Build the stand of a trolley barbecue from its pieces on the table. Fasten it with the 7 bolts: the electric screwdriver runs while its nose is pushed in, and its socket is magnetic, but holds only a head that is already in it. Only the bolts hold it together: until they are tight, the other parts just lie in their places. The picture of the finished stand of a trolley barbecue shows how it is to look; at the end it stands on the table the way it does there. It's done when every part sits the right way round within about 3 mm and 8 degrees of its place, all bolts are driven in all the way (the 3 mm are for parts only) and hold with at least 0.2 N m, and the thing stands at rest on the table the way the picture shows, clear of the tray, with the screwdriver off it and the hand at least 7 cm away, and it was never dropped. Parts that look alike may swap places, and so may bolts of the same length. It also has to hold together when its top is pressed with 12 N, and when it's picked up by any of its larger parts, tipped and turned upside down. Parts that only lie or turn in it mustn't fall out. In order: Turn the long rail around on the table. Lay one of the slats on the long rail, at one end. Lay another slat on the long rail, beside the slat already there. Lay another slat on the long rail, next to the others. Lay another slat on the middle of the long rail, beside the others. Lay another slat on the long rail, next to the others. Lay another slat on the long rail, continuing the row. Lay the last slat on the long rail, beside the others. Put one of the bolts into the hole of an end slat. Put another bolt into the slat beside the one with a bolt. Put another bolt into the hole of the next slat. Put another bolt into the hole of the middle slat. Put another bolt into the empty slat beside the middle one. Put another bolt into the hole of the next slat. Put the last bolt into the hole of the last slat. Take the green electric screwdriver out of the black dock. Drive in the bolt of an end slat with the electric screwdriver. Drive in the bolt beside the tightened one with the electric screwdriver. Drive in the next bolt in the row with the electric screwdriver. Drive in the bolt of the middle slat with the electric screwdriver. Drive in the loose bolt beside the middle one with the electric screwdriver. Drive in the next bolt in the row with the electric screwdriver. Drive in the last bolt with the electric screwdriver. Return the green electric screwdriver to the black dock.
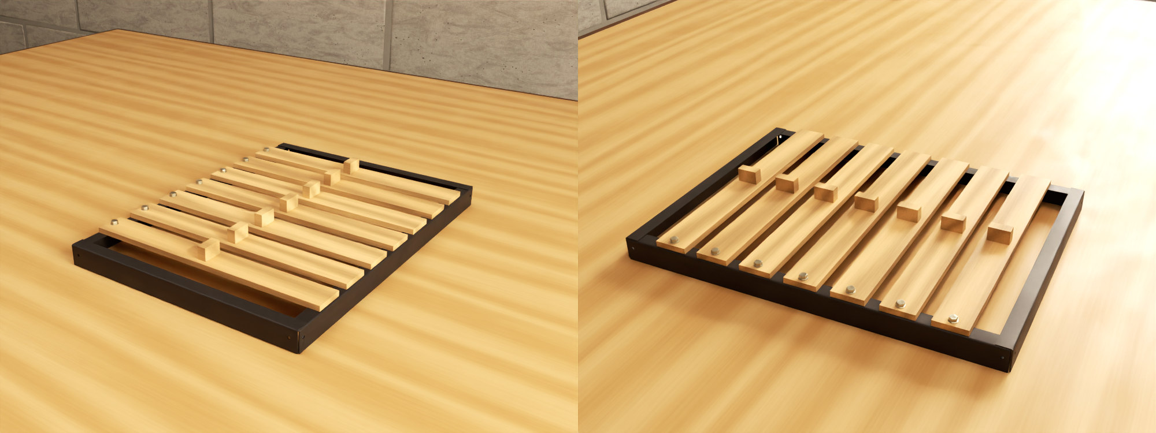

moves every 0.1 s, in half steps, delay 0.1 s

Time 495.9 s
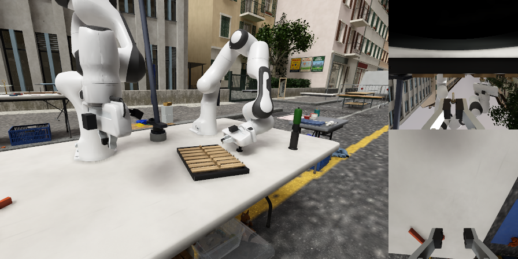C514 R443543373500600500574500433030e397423457 L538571477409531472529500404007e575447541

L502524497
L502526497
L503522500
L503512500
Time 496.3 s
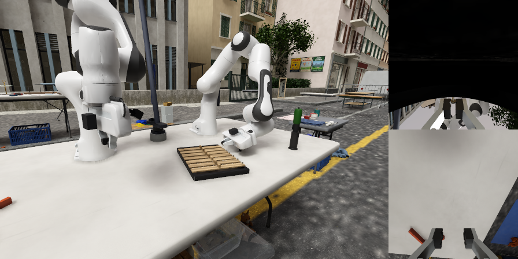C514 R443543373500600499574500433030e397423457 L538576476409531472529500404007e578451539

L500506500
hold
hold
hold
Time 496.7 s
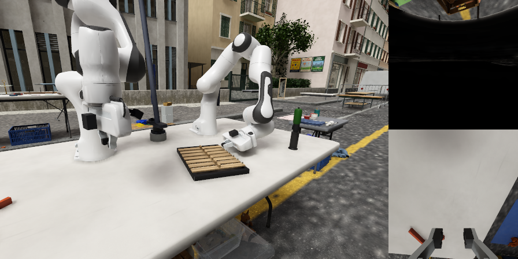C514 R443543373500600500574500433030e397423457 L538577476409531472529500404007e579452539

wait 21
L500500500502500501500
L499502502506500502500
L499504502506500502500
L499504502503500502500
